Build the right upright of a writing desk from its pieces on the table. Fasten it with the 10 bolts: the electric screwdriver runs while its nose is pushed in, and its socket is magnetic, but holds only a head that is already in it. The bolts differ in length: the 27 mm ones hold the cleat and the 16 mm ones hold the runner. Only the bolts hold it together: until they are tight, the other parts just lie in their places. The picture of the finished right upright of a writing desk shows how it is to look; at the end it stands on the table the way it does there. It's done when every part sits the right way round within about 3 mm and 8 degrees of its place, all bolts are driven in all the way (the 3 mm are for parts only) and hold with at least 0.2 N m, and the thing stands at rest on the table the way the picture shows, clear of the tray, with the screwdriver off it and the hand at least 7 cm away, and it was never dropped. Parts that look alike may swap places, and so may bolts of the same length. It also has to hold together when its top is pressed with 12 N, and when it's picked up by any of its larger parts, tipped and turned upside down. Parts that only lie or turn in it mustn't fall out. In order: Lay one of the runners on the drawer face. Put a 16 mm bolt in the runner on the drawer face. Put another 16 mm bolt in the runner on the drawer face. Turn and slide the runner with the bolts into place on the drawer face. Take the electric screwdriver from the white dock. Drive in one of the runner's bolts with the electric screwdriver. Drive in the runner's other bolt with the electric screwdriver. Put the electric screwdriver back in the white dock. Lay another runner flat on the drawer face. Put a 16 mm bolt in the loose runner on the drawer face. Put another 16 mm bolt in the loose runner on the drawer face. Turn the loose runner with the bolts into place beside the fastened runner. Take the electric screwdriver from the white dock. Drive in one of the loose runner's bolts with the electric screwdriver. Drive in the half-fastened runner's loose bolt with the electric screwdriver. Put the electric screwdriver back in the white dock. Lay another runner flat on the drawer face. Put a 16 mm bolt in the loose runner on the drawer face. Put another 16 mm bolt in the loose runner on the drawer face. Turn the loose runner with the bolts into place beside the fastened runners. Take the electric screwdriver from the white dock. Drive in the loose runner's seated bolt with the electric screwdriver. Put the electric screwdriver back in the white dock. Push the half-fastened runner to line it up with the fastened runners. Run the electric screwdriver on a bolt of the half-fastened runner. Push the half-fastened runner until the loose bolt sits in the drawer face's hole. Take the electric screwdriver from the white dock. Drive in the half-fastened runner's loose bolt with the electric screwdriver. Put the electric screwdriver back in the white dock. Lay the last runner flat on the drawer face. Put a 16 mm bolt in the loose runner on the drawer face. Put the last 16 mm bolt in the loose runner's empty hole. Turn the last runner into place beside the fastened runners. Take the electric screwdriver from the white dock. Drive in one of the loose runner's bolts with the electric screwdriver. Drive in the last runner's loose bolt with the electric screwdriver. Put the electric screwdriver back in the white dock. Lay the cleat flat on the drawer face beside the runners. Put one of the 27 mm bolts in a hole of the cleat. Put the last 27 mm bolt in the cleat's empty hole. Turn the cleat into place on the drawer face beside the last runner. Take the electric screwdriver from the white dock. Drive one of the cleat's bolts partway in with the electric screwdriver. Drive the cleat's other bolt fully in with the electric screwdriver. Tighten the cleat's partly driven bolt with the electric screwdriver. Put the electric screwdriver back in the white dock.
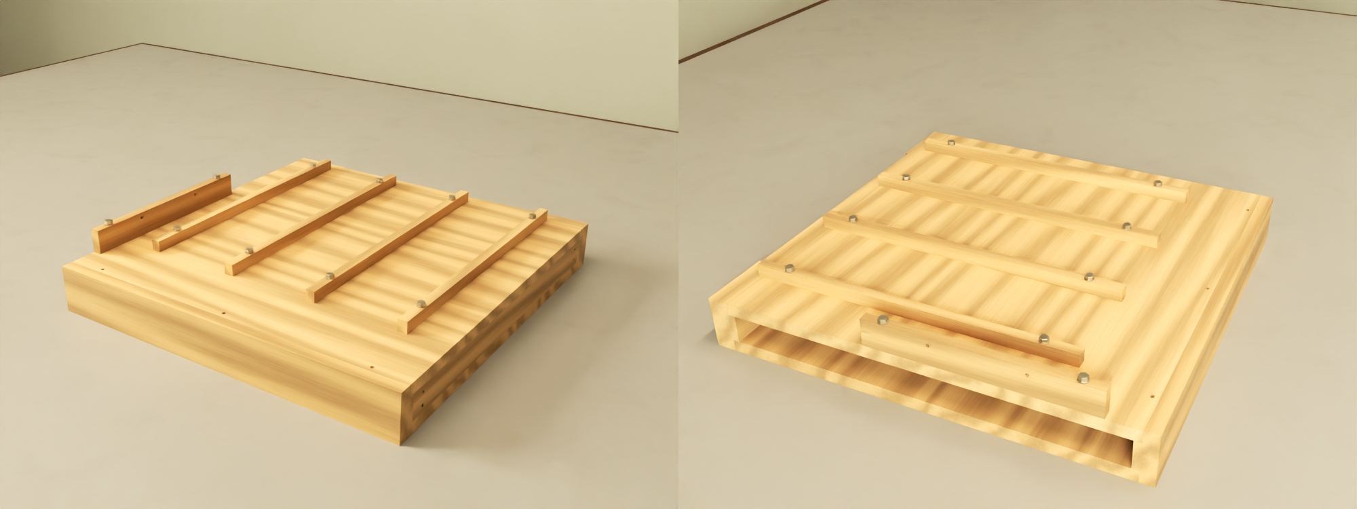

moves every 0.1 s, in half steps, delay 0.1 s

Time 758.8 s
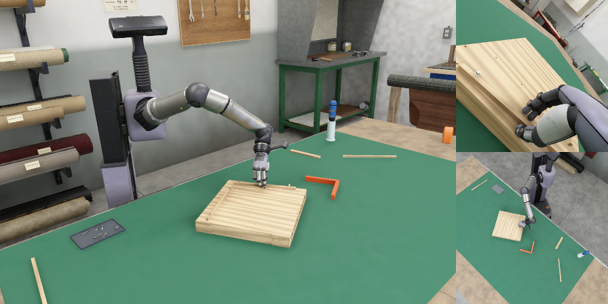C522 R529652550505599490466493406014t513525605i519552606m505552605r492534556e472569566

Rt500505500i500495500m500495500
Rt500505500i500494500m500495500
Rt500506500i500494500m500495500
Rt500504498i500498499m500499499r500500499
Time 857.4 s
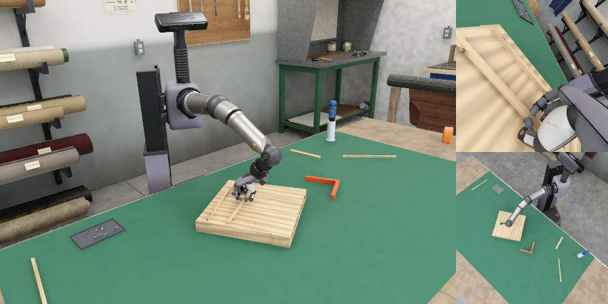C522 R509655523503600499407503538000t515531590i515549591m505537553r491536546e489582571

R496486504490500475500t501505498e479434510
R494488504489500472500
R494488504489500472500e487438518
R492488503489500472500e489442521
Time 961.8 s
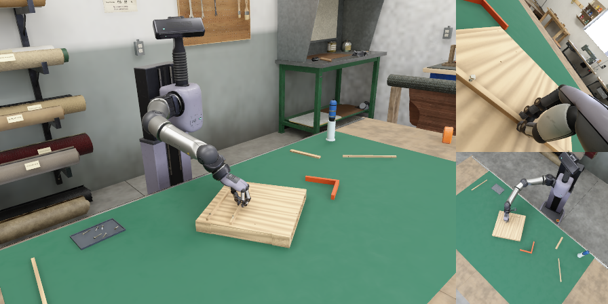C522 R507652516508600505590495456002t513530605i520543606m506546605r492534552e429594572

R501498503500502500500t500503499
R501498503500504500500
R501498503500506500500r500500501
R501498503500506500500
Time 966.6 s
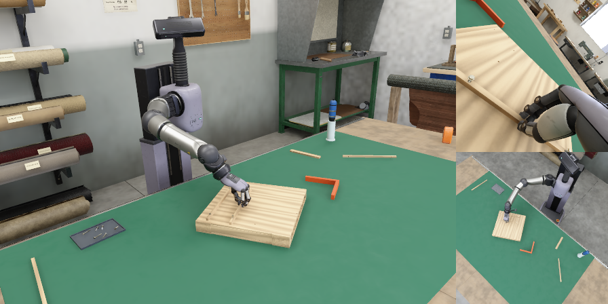C522 R507652516508600505588496452000t513531604i520542605m506545605r492534553e428593572

hold
hold
hold
hold
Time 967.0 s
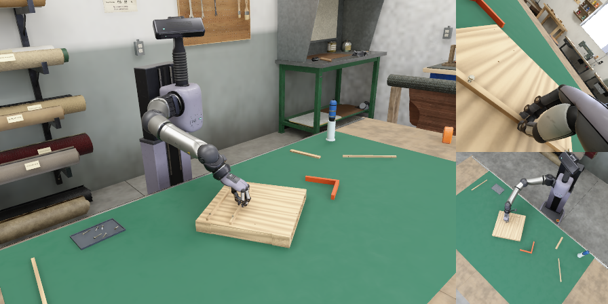C522 R507652516508600505588496452000t513531604i520542605m506545605r492534553e428593572

R499498502500502500500
R499498504500504500500
R499498504500506500500
hold
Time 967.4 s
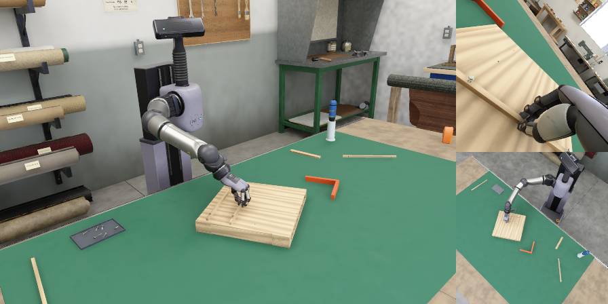C522 R507652516508600505587496452000t513531604i520542605m506545605r492534553e428593572

hold
hold
hold
hold
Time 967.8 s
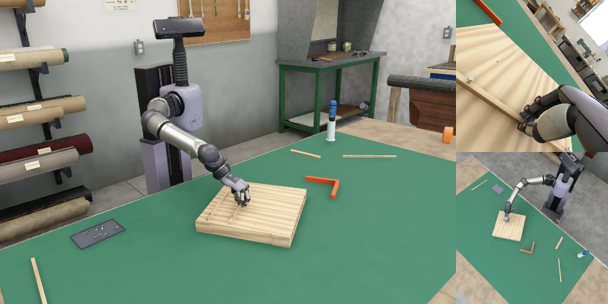C522 R507652516508600505587496450000t513531604i520542605m506545605r492534553e428592572

hold
hold
hold
hold
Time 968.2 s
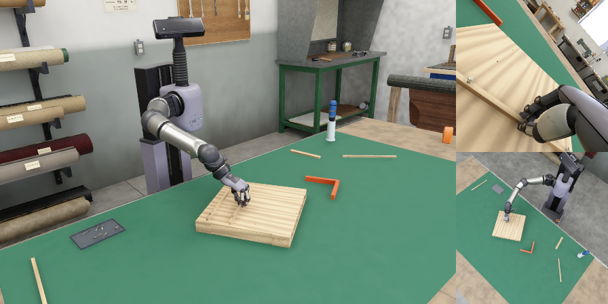C522 R507652516508600505587496450000t513531604i520542605m506545605r492534553e428592572

hold
hold
hold
hold
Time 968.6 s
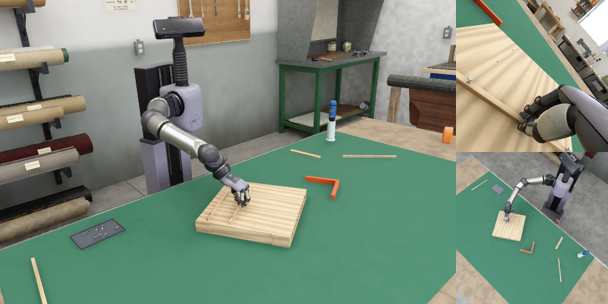C522 R507652516508600505587496450000t513531604i520542605m506545605r492534553e428592572

hold
hold
hold
hold
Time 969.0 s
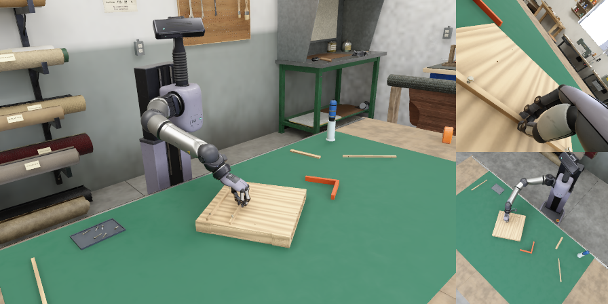C522 R507652516508600505587496450000t513531604i520542605m506545605r492534553e428592572

hold
Rt500501500
hold
hold
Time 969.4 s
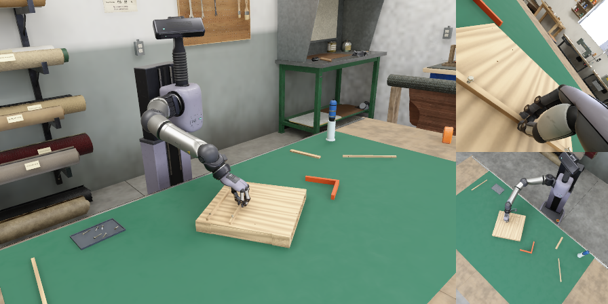C522 R507652516508600505587496450000t513531604i520542605m506545605r492534553e428592572

Ri500499500
Rt500501499
hold
hold
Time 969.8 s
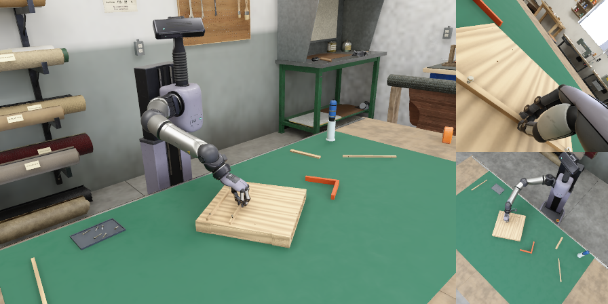C522 R507652516508600505587496450000t513531604i520542605m506545605r492534553e428592572

hold
hold
hold
hold
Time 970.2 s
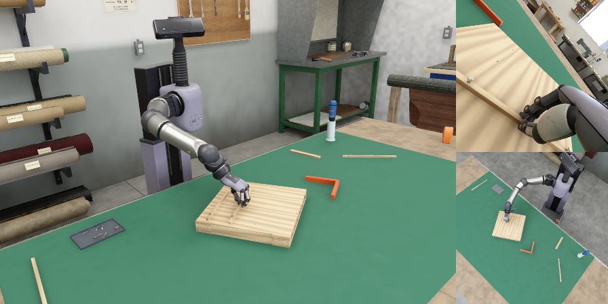C522 R507652516508600505587496450000t513531604i520542605m506545605r492534553e428593572

hold
hold
hold
hold
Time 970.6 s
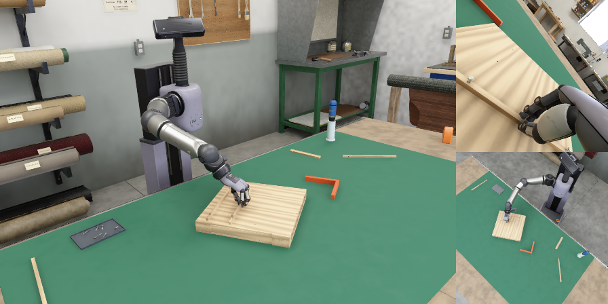C522 R507652516508600505587496450000t513531604i520542605m506545605r492534553e428592572

hold
hold
hold
hold
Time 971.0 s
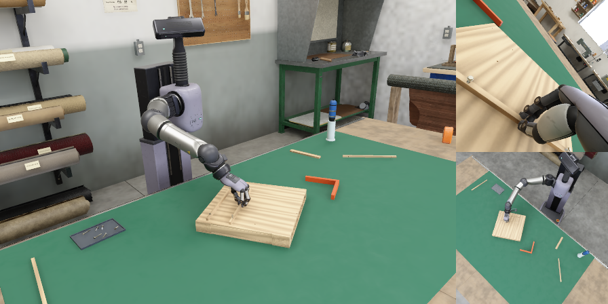C522 R507652516508600505587496450000t513531604i520542605m506545605r492534553e428592572

hold
Rt500501500
hold
hold
